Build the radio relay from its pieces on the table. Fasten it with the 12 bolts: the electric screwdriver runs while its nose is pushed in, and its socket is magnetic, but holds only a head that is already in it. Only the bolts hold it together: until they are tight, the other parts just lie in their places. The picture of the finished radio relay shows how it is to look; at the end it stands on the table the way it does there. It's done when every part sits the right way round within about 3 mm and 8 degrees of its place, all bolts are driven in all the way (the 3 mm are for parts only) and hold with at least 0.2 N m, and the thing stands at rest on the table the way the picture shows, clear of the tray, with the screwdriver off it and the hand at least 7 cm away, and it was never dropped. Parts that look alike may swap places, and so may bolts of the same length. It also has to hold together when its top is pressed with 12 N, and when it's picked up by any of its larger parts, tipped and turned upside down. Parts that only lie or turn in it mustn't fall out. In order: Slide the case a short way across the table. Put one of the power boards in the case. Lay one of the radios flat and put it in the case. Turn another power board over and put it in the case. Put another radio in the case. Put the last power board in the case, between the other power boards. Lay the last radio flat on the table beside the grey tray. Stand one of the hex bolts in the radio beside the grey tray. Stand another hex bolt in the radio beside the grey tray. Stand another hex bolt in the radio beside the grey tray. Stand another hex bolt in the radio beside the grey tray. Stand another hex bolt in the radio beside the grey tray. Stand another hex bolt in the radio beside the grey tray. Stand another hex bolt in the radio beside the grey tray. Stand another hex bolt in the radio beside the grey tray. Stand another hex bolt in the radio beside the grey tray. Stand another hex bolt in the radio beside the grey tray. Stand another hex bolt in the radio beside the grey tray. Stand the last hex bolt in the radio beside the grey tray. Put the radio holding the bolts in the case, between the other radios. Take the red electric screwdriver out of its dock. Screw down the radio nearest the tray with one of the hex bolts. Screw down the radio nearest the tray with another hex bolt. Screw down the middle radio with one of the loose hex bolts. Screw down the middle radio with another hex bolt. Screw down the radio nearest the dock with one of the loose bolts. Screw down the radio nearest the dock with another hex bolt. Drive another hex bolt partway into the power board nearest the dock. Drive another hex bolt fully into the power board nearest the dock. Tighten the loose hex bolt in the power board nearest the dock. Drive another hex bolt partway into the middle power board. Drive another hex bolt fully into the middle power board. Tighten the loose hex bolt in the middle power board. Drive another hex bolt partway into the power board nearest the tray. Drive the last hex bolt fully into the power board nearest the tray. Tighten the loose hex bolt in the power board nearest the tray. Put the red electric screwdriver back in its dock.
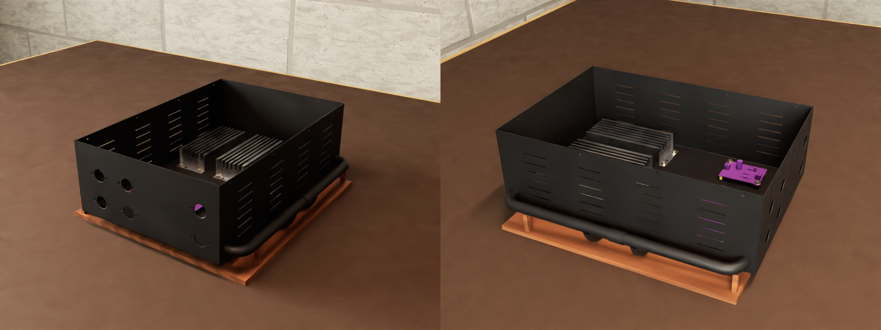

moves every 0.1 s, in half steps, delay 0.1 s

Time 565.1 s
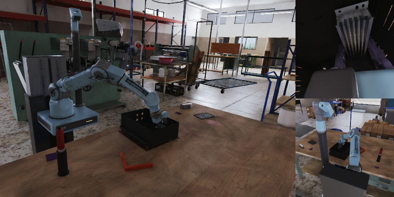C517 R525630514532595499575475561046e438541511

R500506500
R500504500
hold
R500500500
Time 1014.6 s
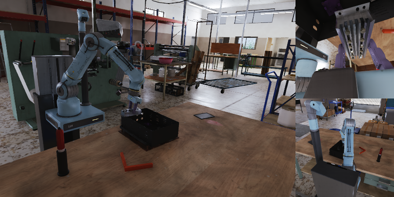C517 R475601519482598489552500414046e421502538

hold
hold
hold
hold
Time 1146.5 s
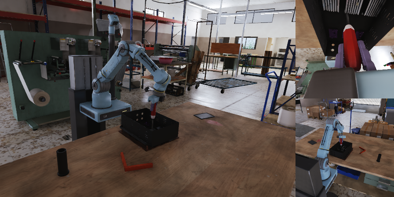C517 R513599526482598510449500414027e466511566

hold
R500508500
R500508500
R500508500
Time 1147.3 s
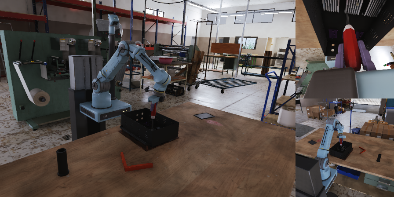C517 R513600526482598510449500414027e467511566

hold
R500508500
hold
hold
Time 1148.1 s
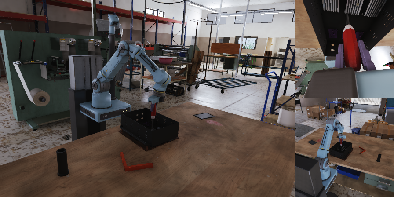C517 R513600526482598510450500414027e467511566

R502508500
hold
hold
R500508500
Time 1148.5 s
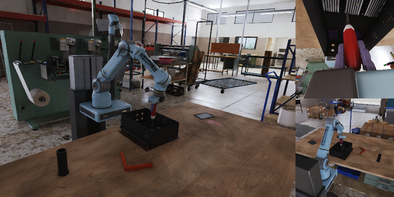C517 R513600526481598510449500414027e467511566

hold
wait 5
R500504500
R500502500
R500500500
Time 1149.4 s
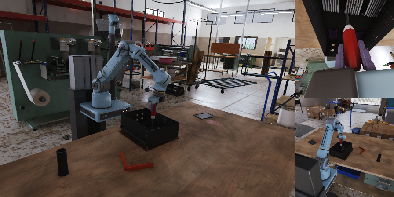C517 R513600526482598511449500414027e467511566

R500498500
hold
hold
hold
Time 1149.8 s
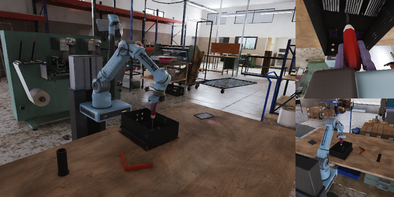C517 R513599526482598511449500414027e466511566

hold
hold
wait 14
R500494500
R500484500
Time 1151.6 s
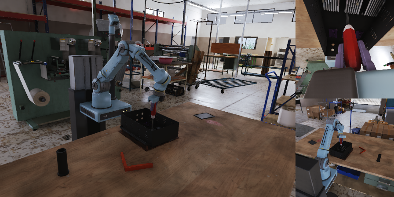C517 R513599526482598511449500414027e466511566

R500464500
R502450500
R502456500
R500466498
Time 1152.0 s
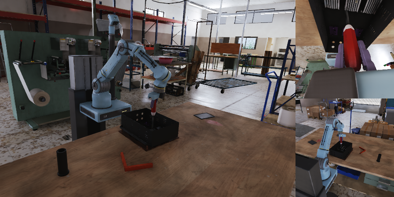C517 R513593526482598511449500414027e465509568

R500480492
R500486480
R501484464
R504480450
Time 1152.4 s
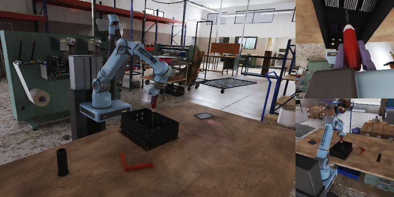C517 R513587524482598511449500414027e464508568

R504482452
R502488468
R501494486
R499498494
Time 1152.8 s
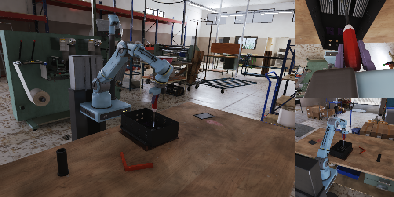C517 R514584515482598511449500414027e465512563

hold
hold
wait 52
R500500502
R497506504
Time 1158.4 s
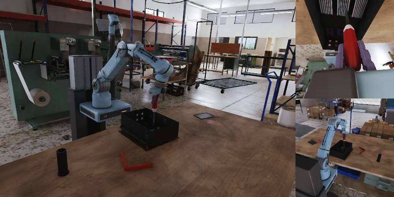C517 R514584514482598511449500414027e465513562

R497514505
R497524505
R495530507
R497528505
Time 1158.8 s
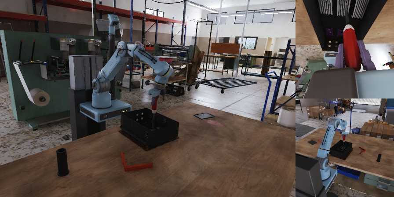C517 R513587515482598511449500414027e465512562

R498520502
R500516500
R500512500
R502510500
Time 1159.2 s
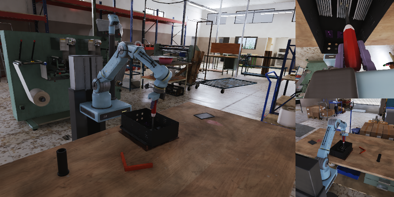C517 R513592515482598511449500414027e466513562

R502512500
hold
hold
hold
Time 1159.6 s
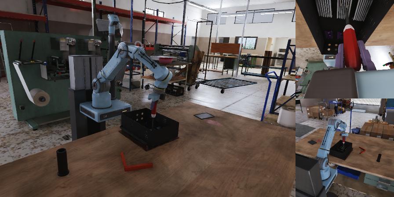C517 R513593516482598510449500414027e466514562

hold
hold
hold
hold
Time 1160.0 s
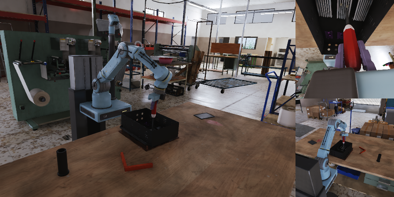C517 R513593516482598510449500414027e466514562

hold
hold
hold
hold
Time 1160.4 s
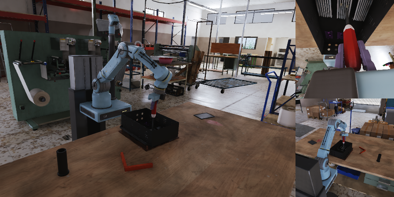C517 R513593516482598510449500414027e466514562

hold
hold
R500502502
R500490502
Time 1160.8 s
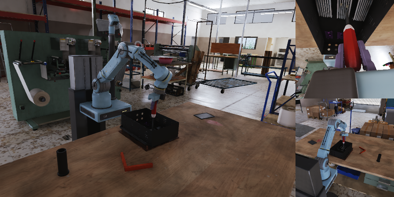C517 R513593516482598510449500414027e466514562

R500480502
R500474500
R498474500
R493486505
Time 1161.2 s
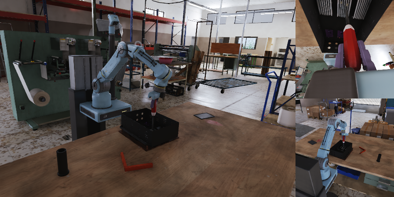C517 R513590516482598511449500414027e465512563

R486496509
R476500518
R471500521
R478498518
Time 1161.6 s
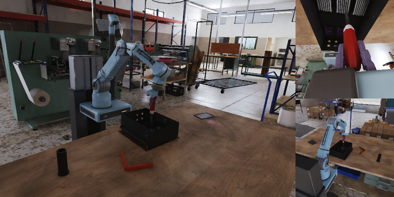C517 R509588518482598511449500414027e463509565

R487498512
R495498505
hold
hold
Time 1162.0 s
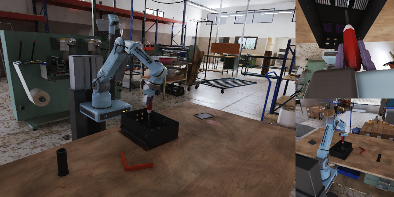C517 R506588521482598511449500414027e460506567

hold
hold
hold
hold
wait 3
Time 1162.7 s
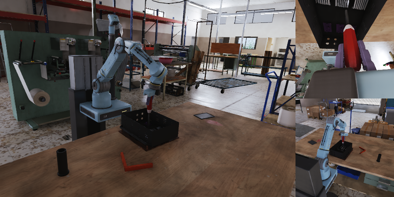C517 R506588521482598511449500414027e460507566

hold
hold
hold
hold
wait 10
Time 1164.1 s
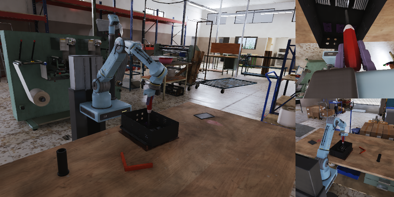C517 R506588521482598511449500414027e460507566

hold
hold
hold
hold
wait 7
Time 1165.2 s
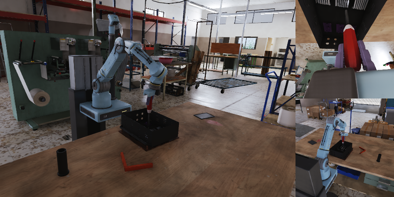C517 R506588521482598511449500414027e460507566

hold
hold
hold
hold
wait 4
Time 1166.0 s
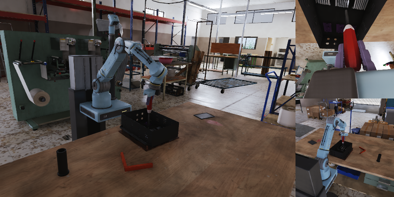C517 R506588521482598511449500414027e460507566

hold
hold
hold
hold
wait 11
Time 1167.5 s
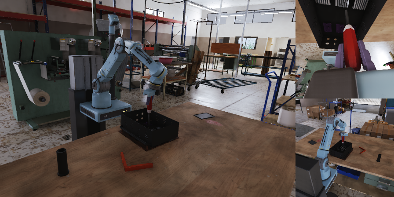C517 R506588521482598511449500414027e460507566

hold
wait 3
R498504500
R498512500
R500522500
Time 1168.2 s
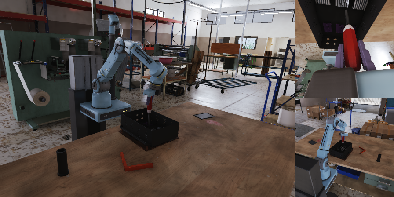C517 R506589521482598511449500414027e460507566

R500530500
R500530500
R500522500
R500512500
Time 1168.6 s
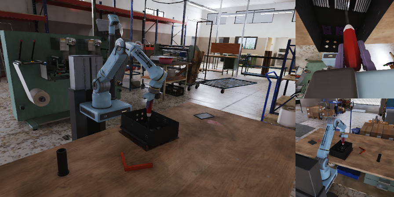C517 R506595521482598511449500414027e462508565

R500508500
R500504500
R500502500
R500502500
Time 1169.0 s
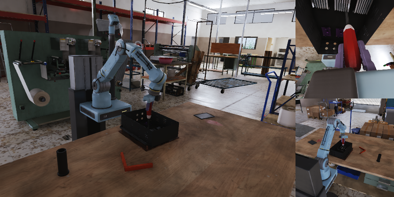C517 R506597520482598511449500414027e462509564

hold
hold
hold
hold
hold
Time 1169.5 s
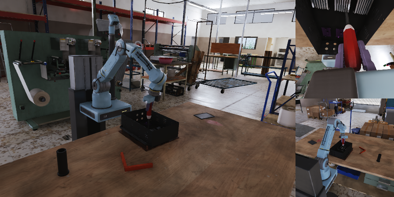C517 R506598520482598511449500414027e462509564

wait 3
R500502500
R500506500
R500508500
R500508502
R500512502
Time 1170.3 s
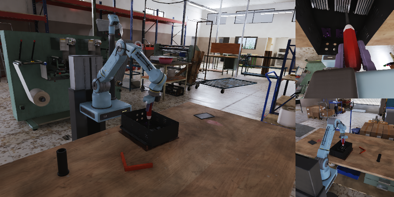C517 R506598520482598511449500414027e463510564

R500510500
hold
R500508500
hold
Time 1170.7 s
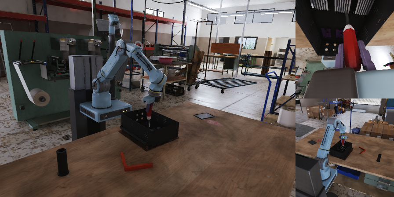C517 R506599521482598511449500414027e463510564

hold
R500508500
hold
R500510500
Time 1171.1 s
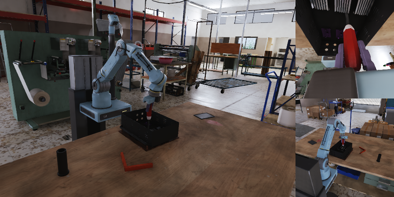C517 R506599521482598510449500414027e463510564

hold
hold
hold
hold
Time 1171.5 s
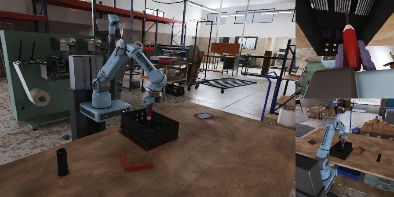C517 R506599521482598510449500414027e463510564

hold
hold
hold
R500510500
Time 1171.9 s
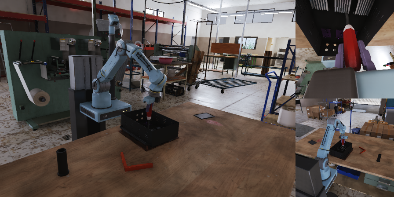C517 R506599521482598510449500414027e463510564

hold
hold
hold
hold
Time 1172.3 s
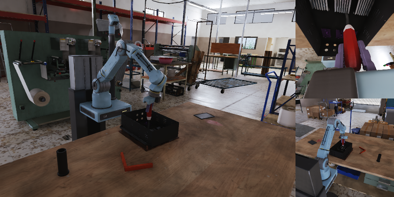C517 R506599521482598510449500414027e463510564

hold
hold
hold
hold
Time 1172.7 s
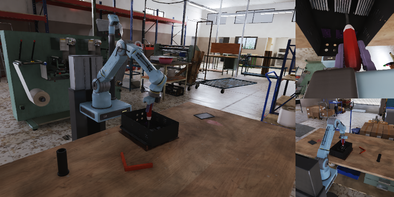C517 R506600521482598510449500414027e463510564

hold
hold
hold
hold
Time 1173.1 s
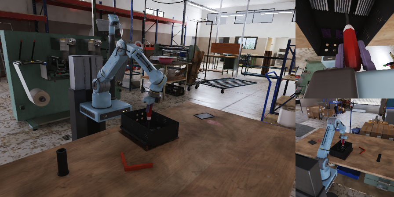C517 R506600521482598510449500414027e463510564

R500508500
hold
hold
hold
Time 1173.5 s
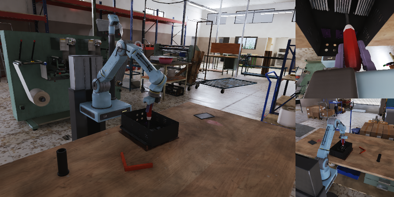C517 R506600521482598510449500414027e463510564

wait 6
R498506500
R498502500
R498500500
R500500500
R500500500
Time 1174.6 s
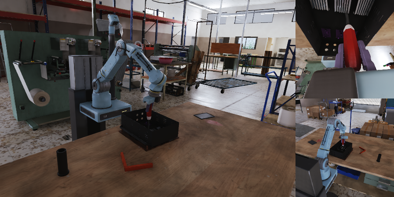C517 R506599521482598511449500414027e463510564

hold
hold
hold
hold
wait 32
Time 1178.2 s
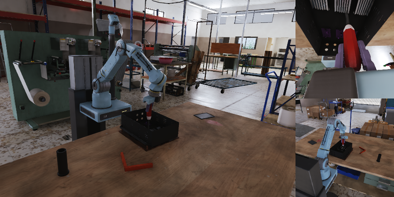C517 R506599521482598511449500414027e463510564

hold
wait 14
R500496500
R500486500
R500466500
